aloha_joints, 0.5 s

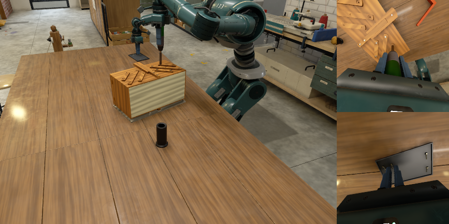R joints 71 53 -83 57 -95 77 162, 534 -464 786, 0 0 -100, -37 93 0, 9. L joints 99 44 -78 107 -78 106 46, 420 174 1048, 1 0 -100, -34 -94 -1, 31. Torso joints 351. Base. Camera 505 1301 1373, -9 -84 -53, -99 11 0
[1.735, 0.760, -1.353, 1.866, -1.359, 1.848, 0.801, 0.28, 1.239, 0.927, -1.444, 1.001, -1.661, 1.348, 2.834, 0.08, 0.351, 0.000, 0.000, 0.000]

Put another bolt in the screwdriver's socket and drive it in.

[1.724, 0.762, -1.360, 1.869, -1.365, 1.839, 0.797, 0.01, 1.240, 0.924, -1.444, 0.997, -1.661, 1.349, 2.833, 0.09, 0.350, 0.000, 0.000, 0.000]
